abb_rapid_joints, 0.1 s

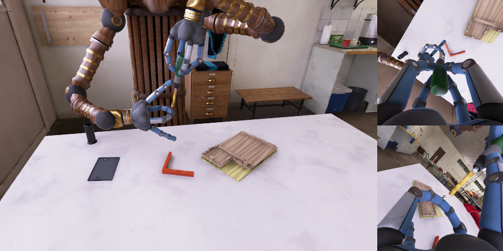R joints 67 37 -93 101 126 -58 7, 591 6 211, 0 100 4, 100 0 0, 0, tips 0 -7 163, 133 0 168, 0 7 162, -133 0 168. L joints 35 86 -69 112 98 -97 -11, 600 34 398, -1 -23 -97, -3 97 -23, 30, tips 0 25 178, 26 0 178, 1 -24 178, -23 0 178. Torso joints 323. Base. Camera 1467 -108 629, -86 18 -48, 19 98 1
T_ROB_R: MoveAbsJ [67.2,37.4,-93.0,101.3,125.6,-57.8,7.2], vmax, fine, tool0;
T_ROB_R: g_MoveTo 0.0;
T_ROB_R: Set_thumb [0.0,-6.8,162.5];
T_ROB_R: Set_index [133.2,0.1,167.7];
T_ROB_R: Set_middle [0.3,6.5,162.5];
T_ROB_R: Set_ring [-133.0,0.0,167.7];
T_ROB_L: MoveAbsJ [35.0,86.3,-69.2,111.8,97.7,-97.4,-10.7], vmax, fine, tool0;
T_ROB_L: g_MoveTo 29.8;
T_ROB_L: Set_thumb [0.0,25.4,178.0];
T_ROB_L: Set_index [26.0,0.2,178.1];
T_ROB_L: Set_middle [0.6,-24.0,177.7];
T_ROB_L: Set_ring [-23.0,0.2,178.0];
Set_torso [323.0];
Set_base [0.0,0.0,0.0];

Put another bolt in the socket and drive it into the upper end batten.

T_ROB_R: Set_thumb [0.0,-5.4,161.6];
T_ROB_R: Set_index [132.3,0.1,168.5];
T_ROB_R: Set_middle [0.8,3.7,160.4];
T_ROB_R: Set_ring [-133.0,0.0,167.8];
T_ROB_L: MoveAbsJ [35.1,86.4,-69.1,111.8,97.8,-97.4,-10.8], vmax, fine, tool0;
T_ROB_L: g_MoveTo 14.5;
T_ROB_L: Set_thumb [4.0,-2.1,160.6];
T_ROB_L: Set_index [-17.9,4.8,146.2];
T_ROB_L: Set_middle [-1.7,14.9,149.7];
T_ROB_L: Set_ring [4.2,-4.4,162.0];
Set_base [0.0,0.1,0.0];
